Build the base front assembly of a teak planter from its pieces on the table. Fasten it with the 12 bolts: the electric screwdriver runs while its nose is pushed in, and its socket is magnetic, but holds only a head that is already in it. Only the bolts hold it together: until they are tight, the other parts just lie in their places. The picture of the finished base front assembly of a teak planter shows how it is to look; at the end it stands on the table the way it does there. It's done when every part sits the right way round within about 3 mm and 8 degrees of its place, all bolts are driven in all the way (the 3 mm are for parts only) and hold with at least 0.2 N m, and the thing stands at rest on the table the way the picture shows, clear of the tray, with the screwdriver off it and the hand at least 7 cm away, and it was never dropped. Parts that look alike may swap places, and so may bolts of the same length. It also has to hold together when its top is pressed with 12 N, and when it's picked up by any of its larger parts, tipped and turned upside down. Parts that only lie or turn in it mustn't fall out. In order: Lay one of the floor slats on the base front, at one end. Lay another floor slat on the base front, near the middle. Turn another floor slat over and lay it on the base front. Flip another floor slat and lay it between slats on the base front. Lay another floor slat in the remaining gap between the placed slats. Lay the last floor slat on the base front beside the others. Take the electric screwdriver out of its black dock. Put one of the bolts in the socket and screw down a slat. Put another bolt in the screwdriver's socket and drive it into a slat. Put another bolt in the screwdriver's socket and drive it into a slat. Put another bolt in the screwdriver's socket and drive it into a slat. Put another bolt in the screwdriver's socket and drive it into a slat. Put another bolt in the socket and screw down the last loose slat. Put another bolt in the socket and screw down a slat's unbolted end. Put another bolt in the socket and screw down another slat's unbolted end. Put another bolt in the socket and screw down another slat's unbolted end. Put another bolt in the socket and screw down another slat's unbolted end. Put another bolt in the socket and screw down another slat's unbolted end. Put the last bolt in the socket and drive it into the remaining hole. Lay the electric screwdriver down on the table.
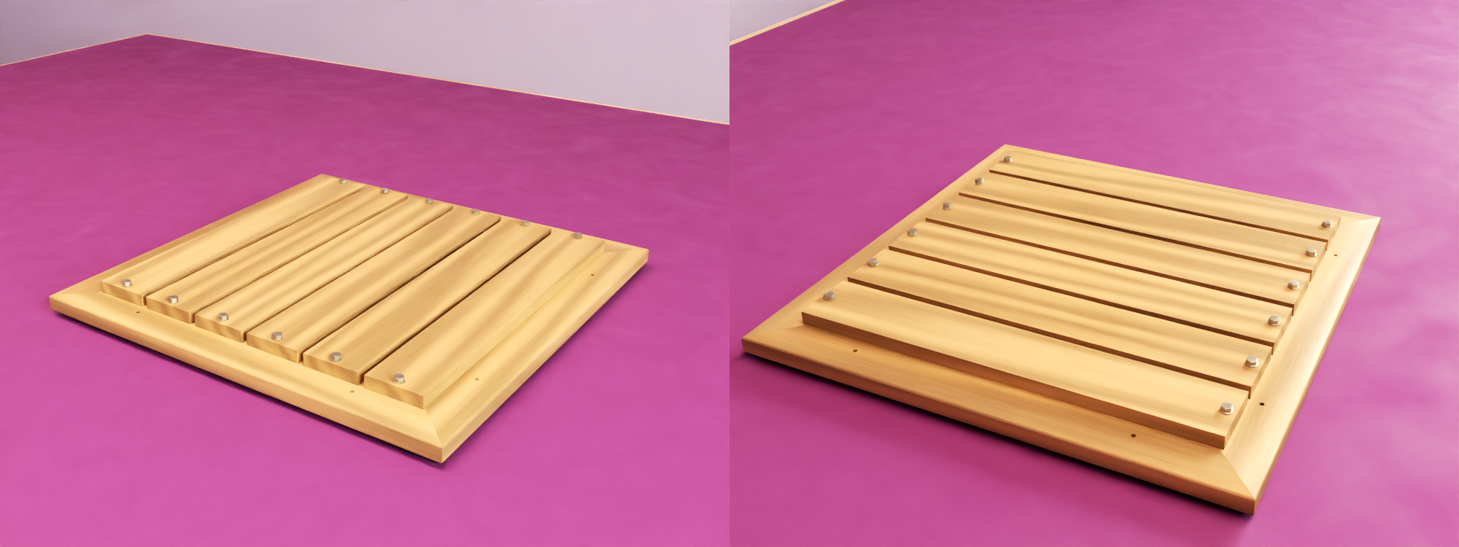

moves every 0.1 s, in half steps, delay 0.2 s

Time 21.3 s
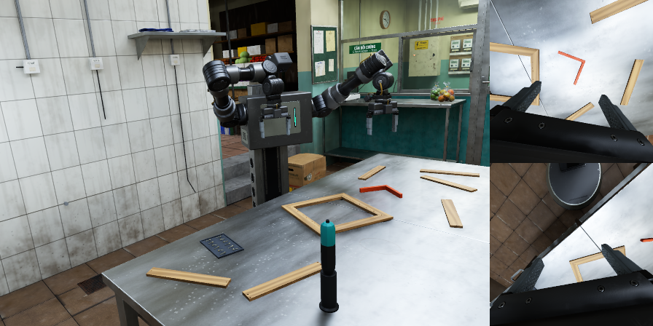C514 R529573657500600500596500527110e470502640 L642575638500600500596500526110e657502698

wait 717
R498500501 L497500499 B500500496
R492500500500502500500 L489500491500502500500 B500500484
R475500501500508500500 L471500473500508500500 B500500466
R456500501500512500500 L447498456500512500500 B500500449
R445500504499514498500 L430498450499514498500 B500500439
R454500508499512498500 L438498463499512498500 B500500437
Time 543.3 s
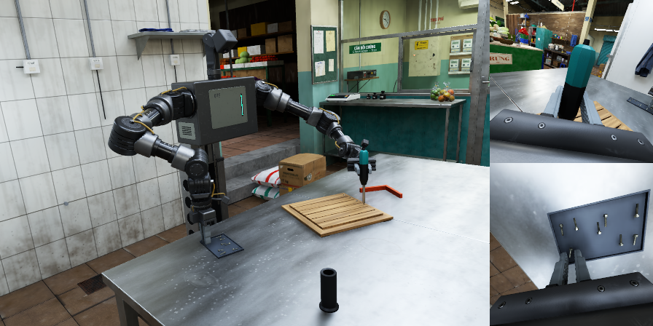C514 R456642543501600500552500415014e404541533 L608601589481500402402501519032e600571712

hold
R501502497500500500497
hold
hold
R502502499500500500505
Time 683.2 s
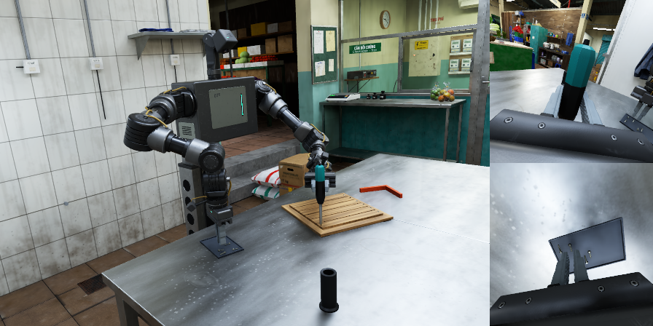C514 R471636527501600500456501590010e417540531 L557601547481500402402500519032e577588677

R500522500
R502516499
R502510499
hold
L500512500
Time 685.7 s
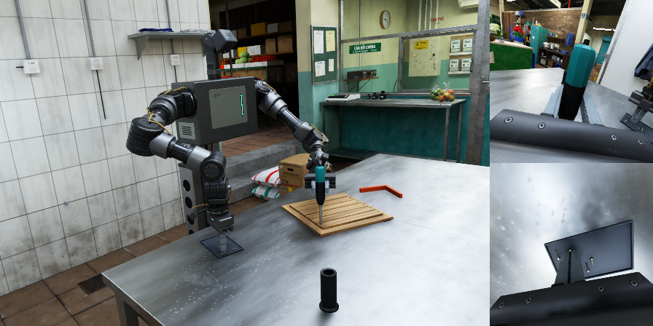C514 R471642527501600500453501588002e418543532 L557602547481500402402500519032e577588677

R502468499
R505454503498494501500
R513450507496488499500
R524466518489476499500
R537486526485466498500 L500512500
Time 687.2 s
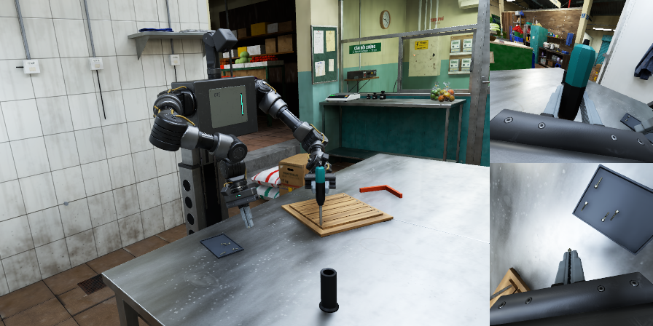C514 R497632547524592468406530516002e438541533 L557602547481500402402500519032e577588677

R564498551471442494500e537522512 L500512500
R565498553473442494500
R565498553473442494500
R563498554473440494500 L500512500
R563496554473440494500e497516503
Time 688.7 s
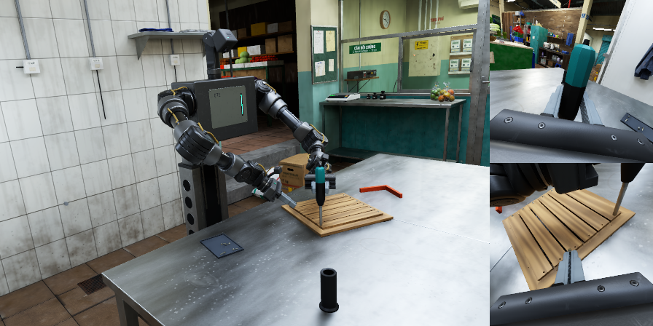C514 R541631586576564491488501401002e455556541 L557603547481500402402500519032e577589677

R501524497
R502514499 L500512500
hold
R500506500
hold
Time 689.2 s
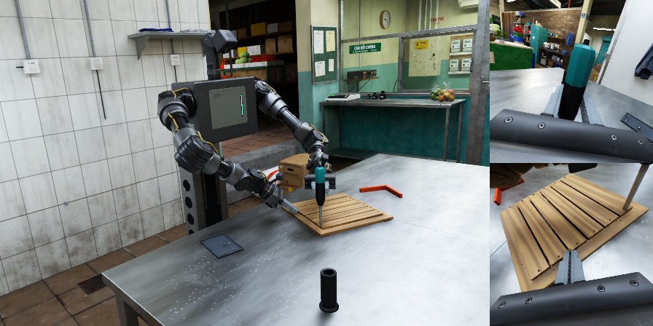C514 R542637587577564492490500401002e454562543 L557603547481500402402500519032e577589677

hold
hold
hold
hold
L500514500
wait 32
L500512500
L499506498
L499498498
L500492500
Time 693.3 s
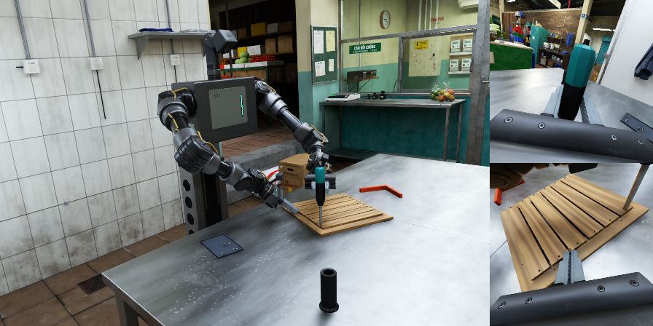C514 R542637587577563492490500401002e454562543 L557603547481500402402500519032e577589677

L500488500
L500482500
R499502498 L499472503
R499490498 L497468505
R500476500500498500500 L498466513
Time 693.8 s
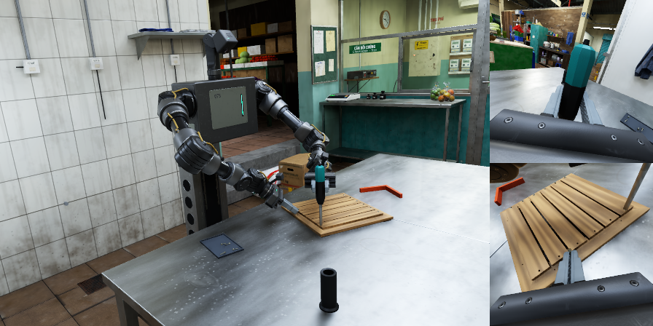C514 R542637587577563493490501401002e453562542 L557600546481501402402500519032e579587677

R503462503502494493500 L490460535
R506458505502490485500 L483456560
R511464507502482474500 L476450579
R513472509504476465500 L475444587
R515474508505472461500 L473444590
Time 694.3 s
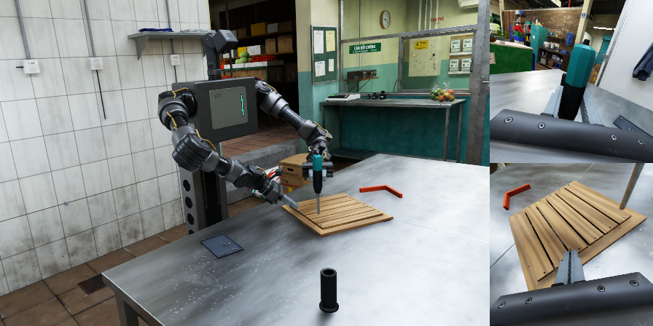C514 R543629587581559497495502400002e449560540 L555590555482501402402500518032e585585687

R515472508505472456500 L473446590498502501500
R513472509505472456500 L473448588
R509474510505474461500 L476456579
R509478508503476468500 L482472562
R506484506502482474500 L487494540
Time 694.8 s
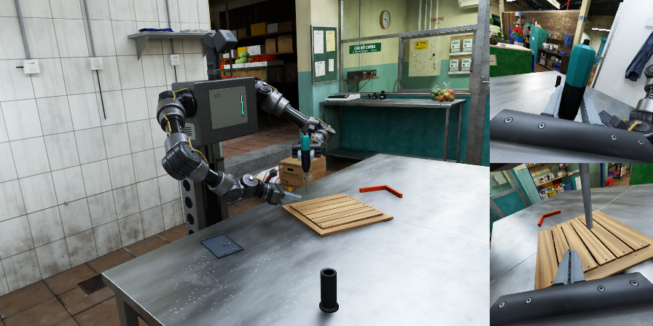C514 R546623589593531518518503402002e442567541 L549578576481501402402500519032e591583701

R505488503502488480500 L493514519
R501494502502492487500 L497524505
R501496502 L498518501
hold
hold
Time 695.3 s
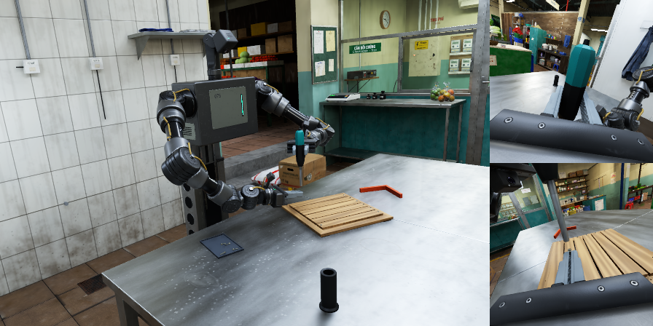C514 R547619590594510533533500406002e441572543 L546578585481501402402500519032e591585709

hold
R500500500
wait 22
L500502500
L500506500
L500508500
L500506500
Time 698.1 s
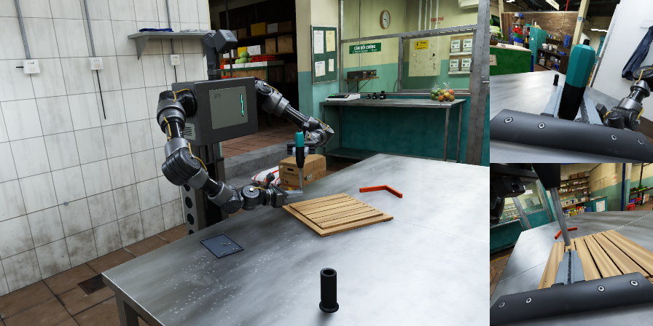C514 R548619590594510533533500406002e442571543 L546579585481501402402500519032e591585709

L498506501
L499504503
hold
hold
L500498500
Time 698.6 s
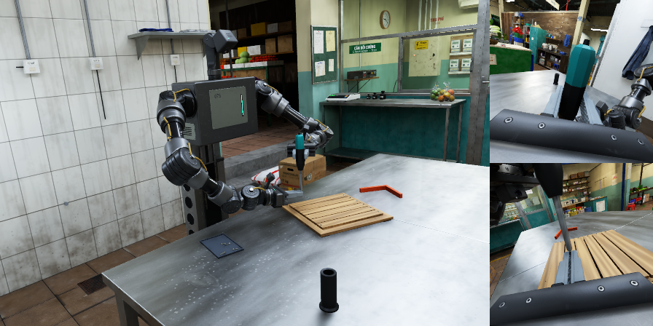C514 R548619590594510533533500406002e442571543 L546581585481501402402500519032e590586709

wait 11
L498502501
L498504501
L500508500
L500510500
L500510500
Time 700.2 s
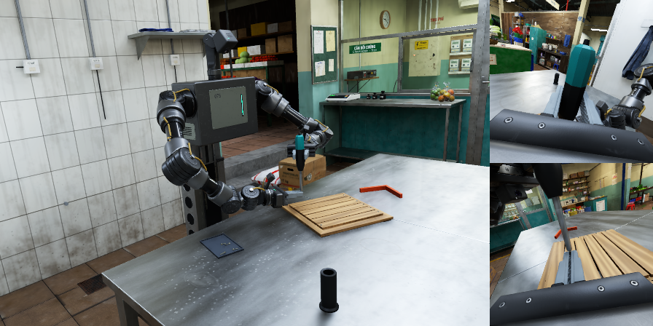C514 R548620590594511532533500405002e442571543 L546581585481500402402500519032e590586709

L500510500
hold
hold
L498502501
L498498501
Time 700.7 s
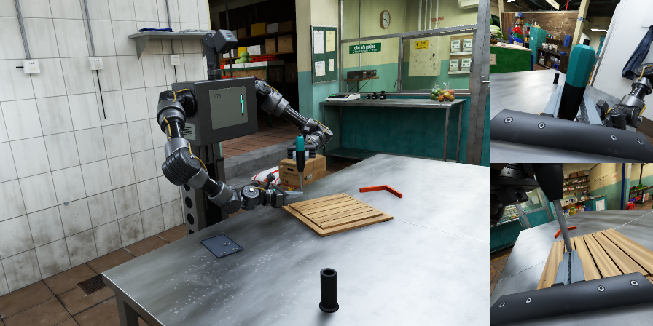C514 R548619590594511532533500405002e442571543 L546582585481500402402500519032e590587710

L500496500
L500496500e506492498
L500496500
hold
hold
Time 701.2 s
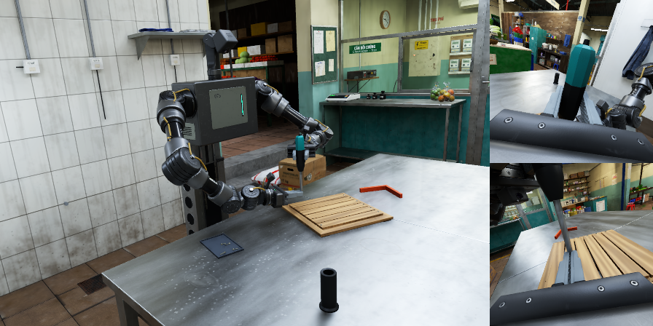C514 R548619590594510532533500405002e442571543 L546582585481501402402500519032e590586709

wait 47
R498500501500500500514
R498500501500500500509
hold
hold
R491498497 L498496501
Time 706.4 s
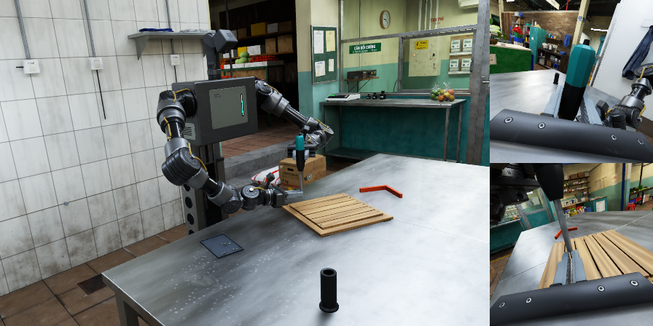C514 R547619590594510533533500405010e441572543 L546582585481501402402500519032e590586709

R476496491 L498490501
R459498481497498503500e455486484 L500486500
R447500472493496511500 L499484498
R451506465486492521500 L501488496
R465512461480488531500e471432467 L501492491
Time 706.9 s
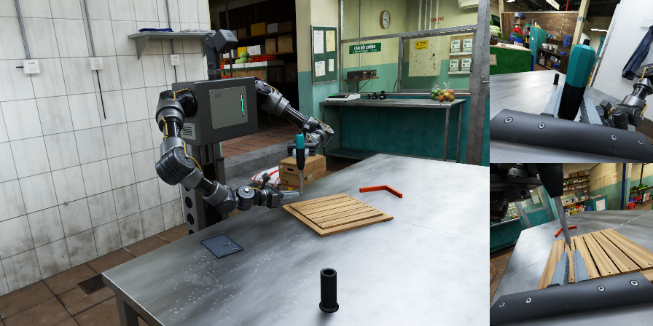C514 R542619588594512533533499406011e437570542 L546580585481501402402500519032e591585709

R470516449474486539500 L505500484
R458518431469486549500e478406469 L506506479
R444514413468490552500 L506508473
R431512406470492553500 L506512467
R425510406472494551500e481420487 L509516462
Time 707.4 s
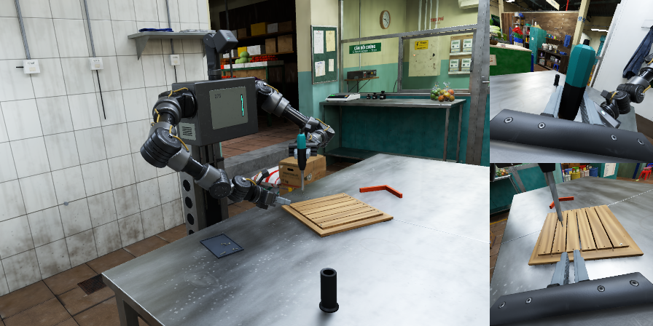C514 R531623574580548535544493410011e429552534 L547580581481501402402500519032e591585706

R424508410475498548500 L510518459
R418508412478500544500 L512520457
R415508413479502542500e489454497 L511518455
R411506416481502541500 L511518455
R410504419483504541500 L509518455
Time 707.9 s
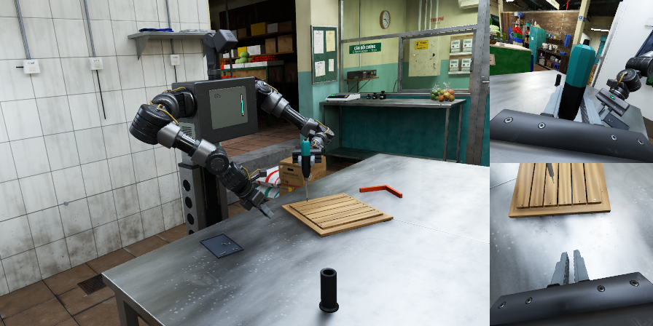C514 R509625549550584521549493413011e423531530 L550585569481500402402500519032e588586696

R408502419483506541500e492478500 L510520459
R404504425485506540500 L512520463e488500468
R401504430485506538500e496486499 L509518468
R402502434486508536500e494494500 L507514477e486494481
R411516448489508533500 L501526489
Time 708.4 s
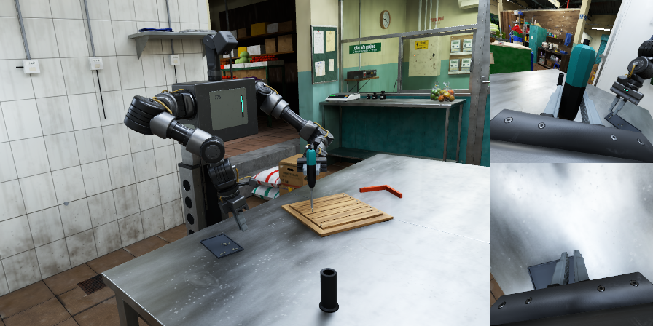C514 R486626529519598507547497412011e420524530 L553590558481500402402500519032e584585688

R433524460491506526500 L503524495
R463528474495504516500 L503512497
R482538489497502509500 L501514502
R495532497 L498508501
R500518500
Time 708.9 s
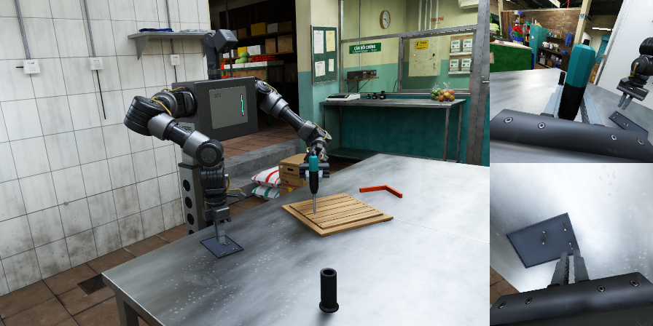C514 R471633520500600501543500410011e421527530 L554596557481500402402500519032e582588686

hold
R501498502
hold
hold
hold
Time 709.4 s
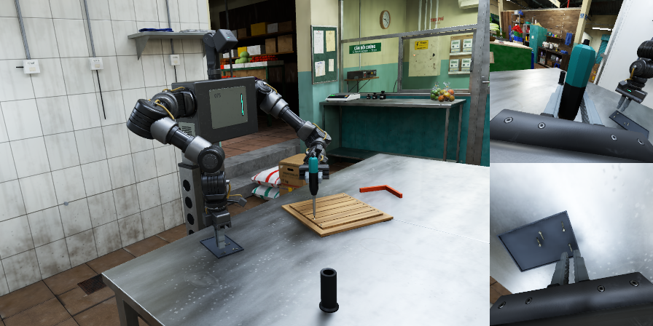C514 R471635520500600500543500410011e422528530 L554596557481501402402500519032e582588686

hold
hold
hold
hold
hold
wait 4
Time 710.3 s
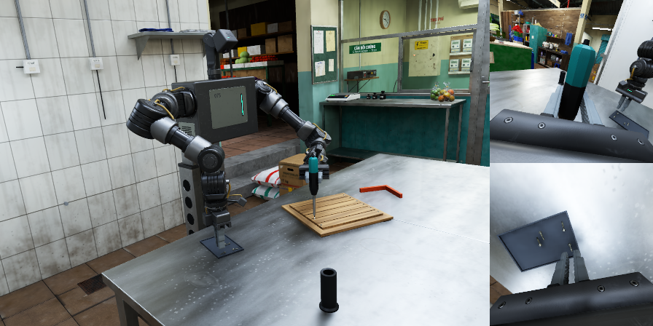C514 R471635520500600500543500410011e422528530 L554596557481501402402500519032e582588686

hold
hold
hold
hold
hold
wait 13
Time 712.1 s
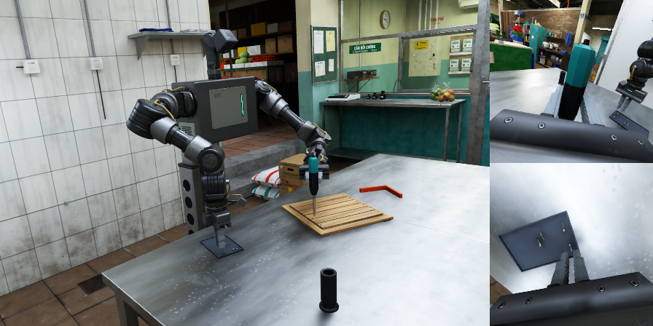C514 R471635520500600500543500410011e422528530 L554596557481501402402500519032e582588686

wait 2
L501500502
L501502502
L500504500
L498504501
L498504501
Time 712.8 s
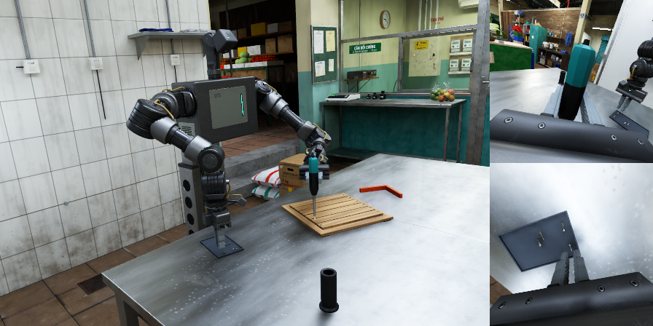C514 R471635520500600500543500410011e422528530 L554597557481501402402500519032e582588686

hold
L498502501
L498504501
hold
hold
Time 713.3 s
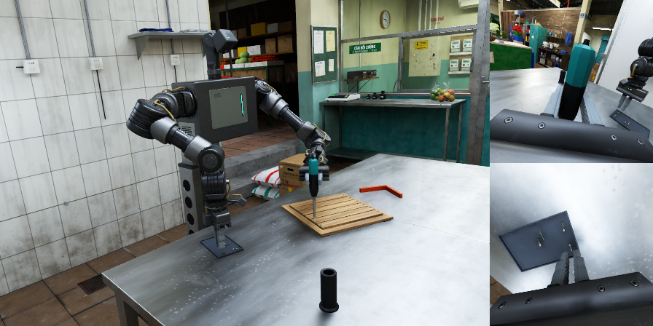C514 R471635520500600500543500410011e422528530 L553598557481501402402500519032e581589686

hold
hold
hold
hold
hold
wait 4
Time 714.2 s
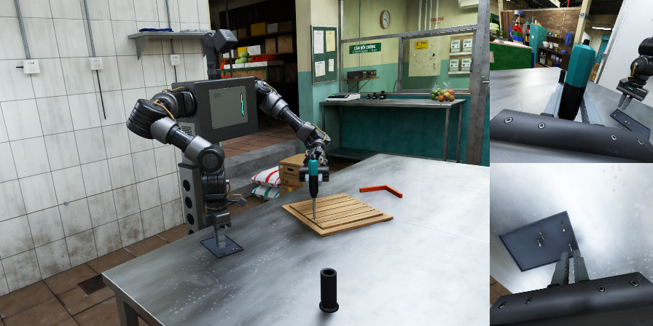C514 R471635520500600500543500410011e422528530 L553599557481501402402500519032e581589686

hold
hold
hold
hold
hold
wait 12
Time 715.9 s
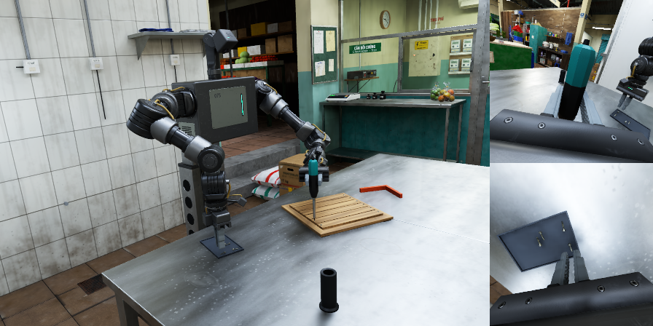C514 R471635520500600500543500410011e422528530 L553599557481501402402500519032e581589686

hold
hold
hold
hold
hold
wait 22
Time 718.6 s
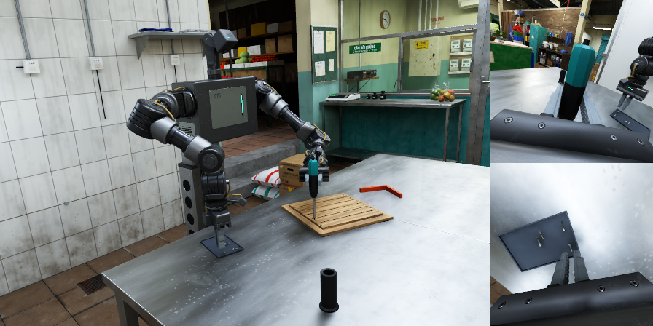C514 R471635520500600500543500410011e422528530 L553599557481501402402500519032e581589686

L501502502
L501510502
L501516502
L498518501
L499518503
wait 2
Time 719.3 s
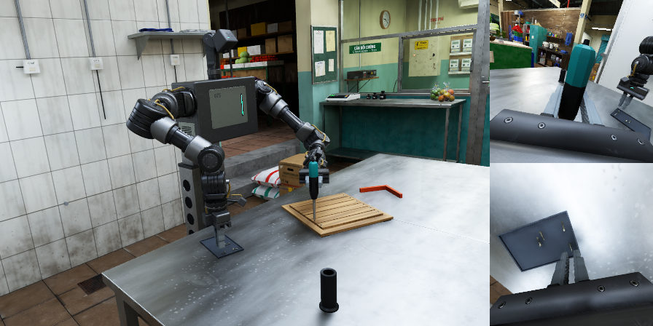C514 R471635520500600500543500410011e422528530 L553601557481500402402500519032e580590686

hold
hold
hold
hold
hold
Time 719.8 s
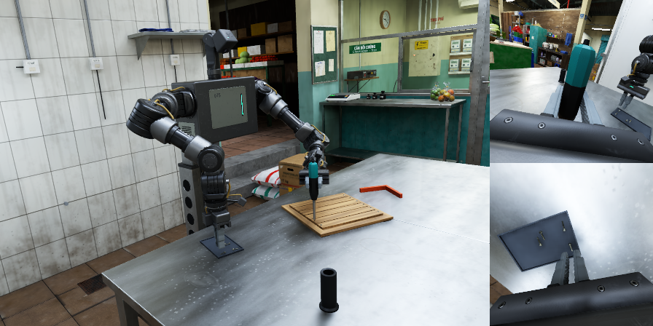C514 R471635520500600500543500410011e422529530 L553601557481500402402500519032e580590686

R502506499500494500500 L500512500
R504512501500488500503 L500514500
R507518502500484500500
R507520502500480500500e504518501
R504522501500484500500 Le496506501
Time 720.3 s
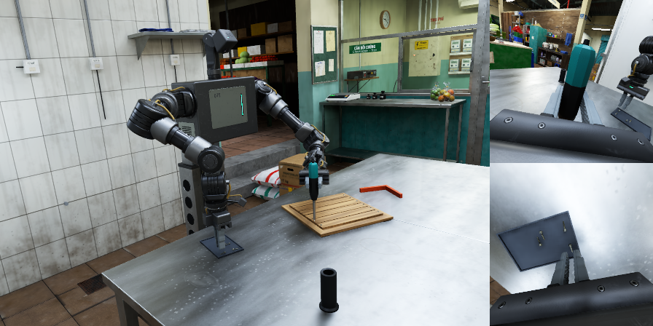C514 R471636520500600500548500412012e423530530 L554601557481500402402500519032e580590686

R502518499e496522501
R502510499
R497508503
R499500503
R494500508
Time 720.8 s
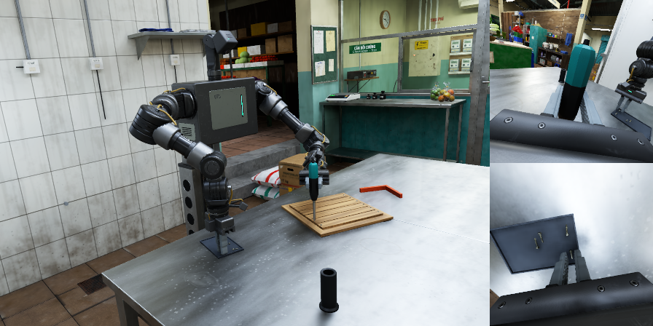C514 R472641521500600500556500417014e423534531 L554602557481500402402500519032e580592686

R491500511
R490500509
R494500506 L498512501
R495502506 L500514500
hold
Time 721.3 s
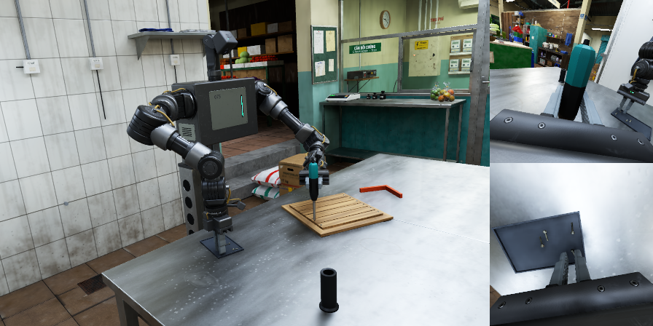C514 R470641523500600500555500417014e421534531 L554602557481500402402500519032e580592686

hold
R500500492
R500500485
R500500485
R500502492
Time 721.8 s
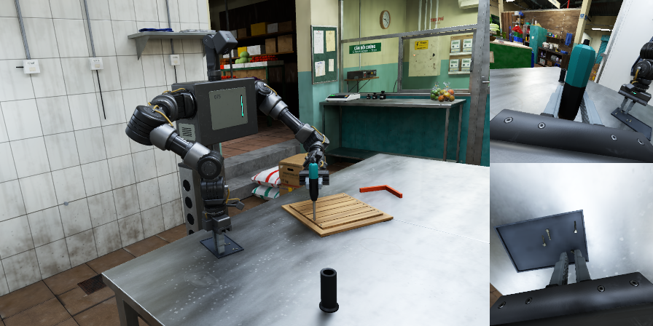C514 R469641522500600500555500417014e421534531 L554602557481500402402500519032e580592686

R499506498
R500510500 L498512501
R502510499
hold
L500514500
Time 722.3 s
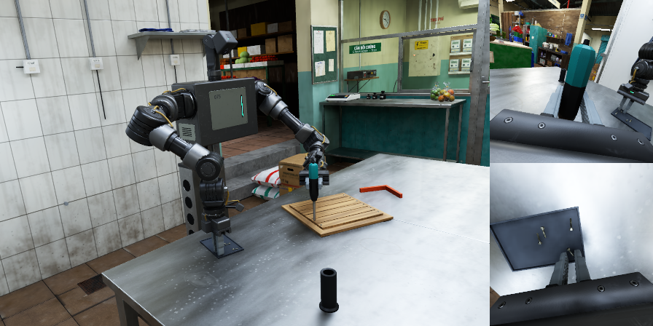C514 R469642521500600500555500417014e421534531 L554602557481500402402500519032e580592686

hold
hold
R499502498500500500496
hold
R499502498500500500496
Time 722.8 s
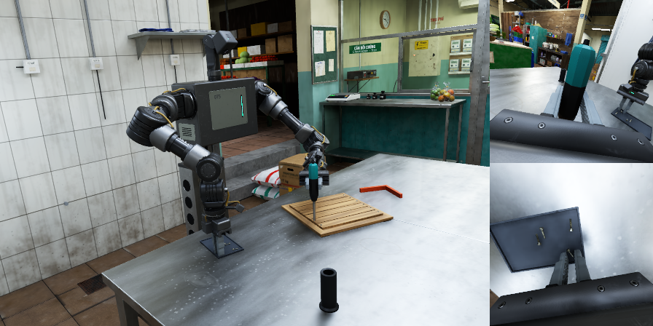C514 R469642521500600500555500417014e421534531 L554602557481500402402500519032e580592686

R501502497500500500497
hold
hold
R502502499500500500497
L500514500
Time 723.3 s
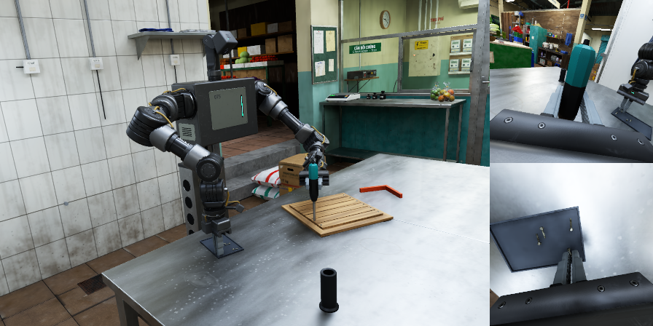C514 R469642521500600500555500417003e421534531 L554602557481500402402500519032e580592686

hold
R502502499500500500505
hold
hold
hold
